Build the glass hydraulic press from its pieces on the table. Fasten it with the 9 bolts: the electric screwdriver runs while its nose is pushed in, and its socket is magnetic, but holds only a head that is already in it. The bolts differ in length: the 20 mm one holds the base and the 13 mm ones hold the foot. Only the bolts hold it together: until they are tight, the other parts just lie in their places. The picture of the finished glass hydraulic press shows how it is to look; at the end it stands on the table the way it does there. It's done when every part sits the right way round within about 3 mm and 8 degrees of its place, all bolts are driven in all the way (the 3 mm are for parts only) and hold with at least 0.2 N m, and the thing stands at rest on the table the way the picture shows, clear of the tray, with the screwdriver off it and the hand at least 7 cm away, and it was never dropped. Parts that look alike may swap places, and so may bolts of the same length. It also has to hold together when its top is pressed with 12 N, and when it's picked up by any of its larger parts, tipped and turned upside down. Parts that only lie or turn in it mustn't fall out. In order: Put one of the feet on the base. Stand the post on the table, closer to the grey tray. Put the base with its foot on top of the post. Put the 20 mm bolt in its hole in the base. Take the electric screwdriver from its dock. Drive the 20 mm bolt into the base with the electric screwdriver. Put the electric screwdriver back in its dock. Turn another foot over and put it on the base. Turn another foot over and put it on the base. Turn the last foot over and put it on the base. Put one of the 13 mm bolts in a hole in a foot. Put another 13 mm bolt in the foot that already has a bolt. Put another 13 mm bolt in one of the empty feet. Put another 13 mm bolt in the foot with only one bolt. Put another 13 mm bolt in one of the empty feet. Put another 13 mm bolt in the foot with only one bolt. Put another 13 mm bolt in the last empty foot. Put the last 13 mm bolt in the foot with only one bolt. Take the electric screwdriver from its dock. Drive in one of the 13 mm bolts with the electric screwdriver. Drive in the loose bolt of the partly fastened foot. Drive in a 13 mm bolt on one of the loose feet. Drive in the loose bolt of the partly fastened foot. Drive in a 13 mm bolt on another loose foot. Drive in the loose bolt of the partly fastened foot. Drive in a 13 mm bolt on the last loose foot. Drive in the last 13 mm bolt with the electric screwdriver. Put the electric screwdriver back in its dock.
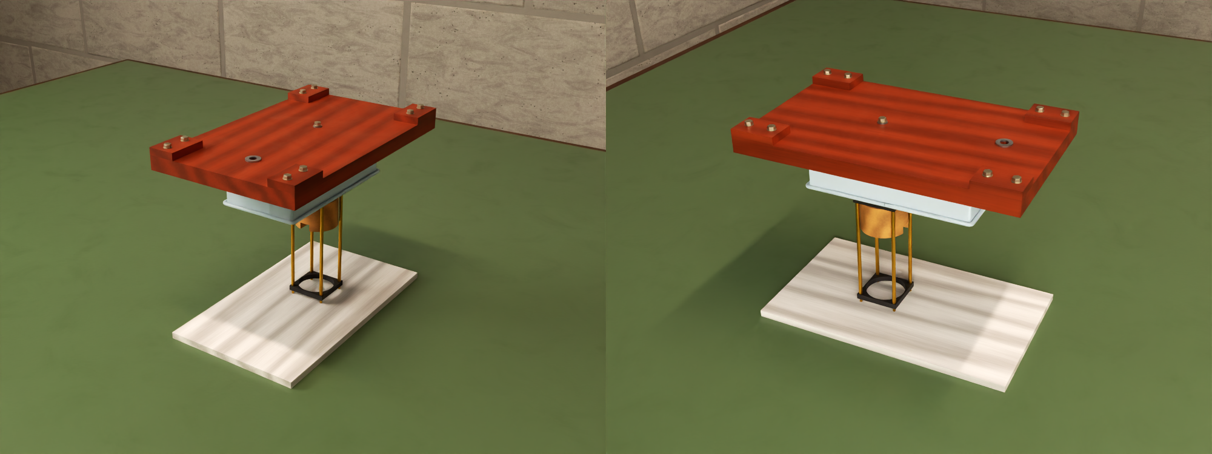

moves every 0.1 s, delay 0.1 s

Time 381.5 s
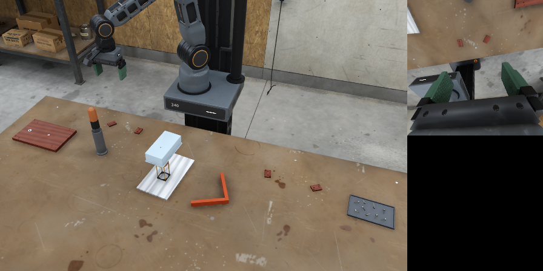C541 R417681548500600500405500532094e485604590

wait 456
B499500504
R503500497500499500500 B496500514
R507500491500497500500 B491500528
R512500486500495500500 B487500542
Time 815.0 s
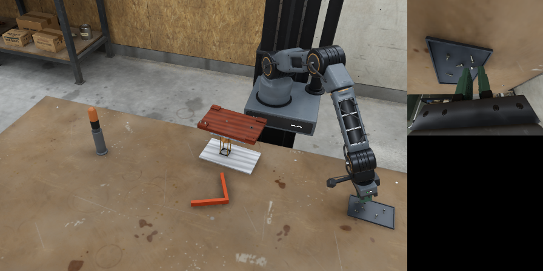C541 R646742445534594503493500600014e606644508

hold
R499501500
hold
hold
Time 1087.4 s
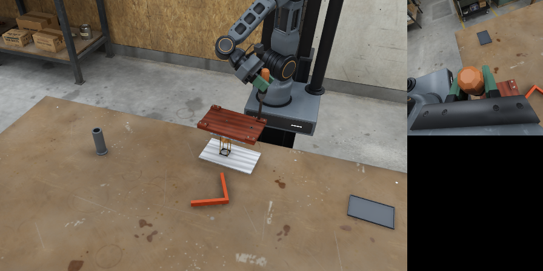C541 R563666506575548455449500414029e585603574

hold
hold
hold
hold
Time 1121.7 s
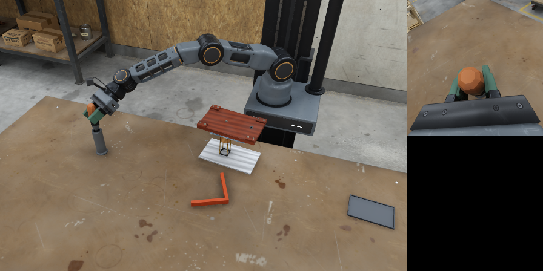C541 R399704508434548442434500575029e511657556

R500507499
R500508499
R500505500
R500503500
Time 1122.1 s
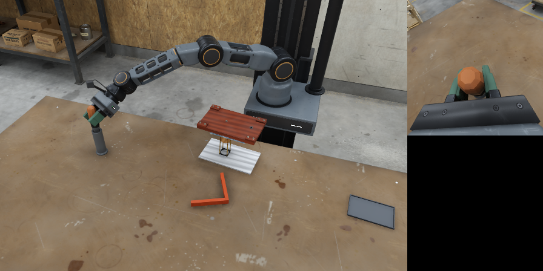C541 R399706508434548442434500575029e511659556

R500502500500500500523
hold
hold
R500500500
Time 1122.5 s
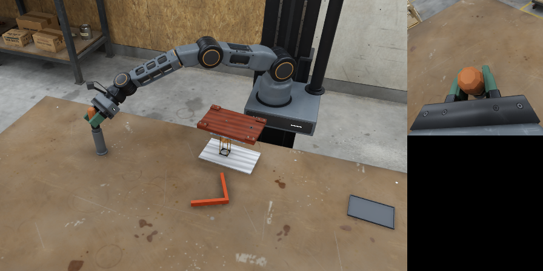C541 R399708508434548442434500575029e511659556

hold
hold
hold
hold
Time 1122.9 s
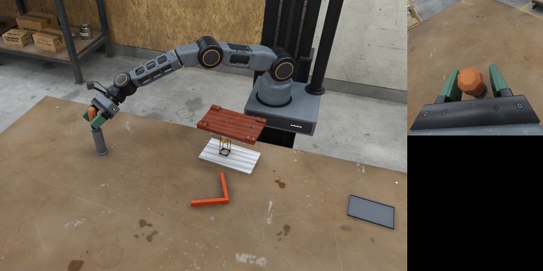C541 R399708508434548442434500575052e511659556

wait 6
R501499501
R503497503
R507494506
R513490511
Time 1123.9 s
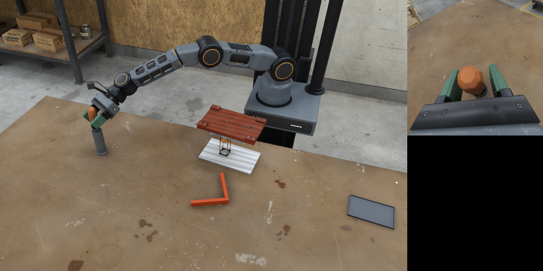C541 R400707508434548442434500575052e511658556

R518487515
R520485518
R519485518
R514484513
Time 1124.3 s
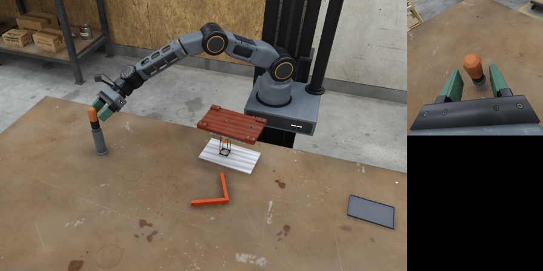C541 R406702514434548442434500575052e516646559

R509483507
R503484502
R499485499
R497488497
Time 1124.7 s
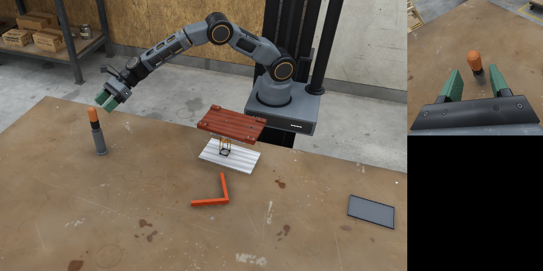C541 R411695518434548442434500575052e520638561

R496492496
R497496498
hold
hold
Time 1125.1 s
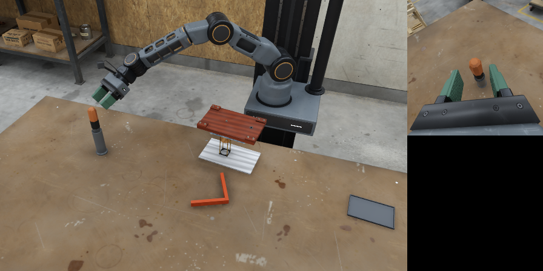C541 R409692517434548442434500575052e520638561

hold
hold
hold
hold
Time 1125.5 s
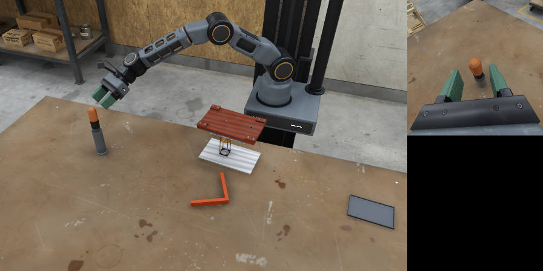C541 R409691517434548442434500575052e520638561

hold
hold
hold
hold
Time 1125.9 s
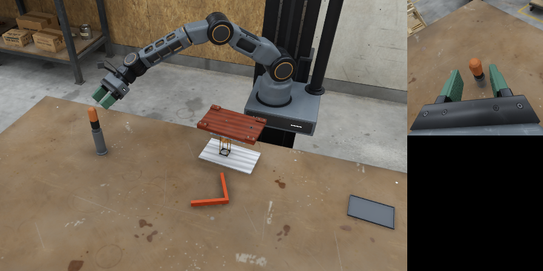C541 R409691517434548442434500575052e520638561

done
